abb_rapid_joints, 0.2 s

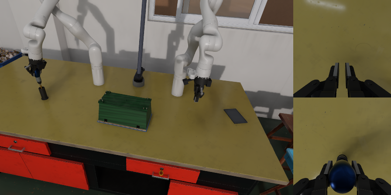R joints -69 36 -66 105 57 79 50, 366 -622 214, -16 -39 -91, -92 39 0, 35. L joints -42 18 -36 103 12 62 82, 432 422 232, 0 0 -100, -99 -17 0, 11. Camera 1310 262 809, -81 -11 -58, -17 98 5
T_ROB_R: MoveAbsJ [-68.8,35.7,-65.6,105.1,57.3,78.7,49.8], vmax, fine, tool0;
T_ROB_R: g_MoveTo 35.0;
T_ROB_L: MoveAbsJ [-41.8,18.5,-36.1,103.2,12.1,62.3,81.6], vmax, fine, tool0;
T_ROB_L: g_MoveTo 11.1;

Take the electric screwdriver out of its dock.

T_ROB_R: MoveAbsJ [-70.4,32.4,-67.5,100.9,53.7,82.4,55.1], vmax, fine, tool0;
T_ROB_R: g_MoveTo 25.2;
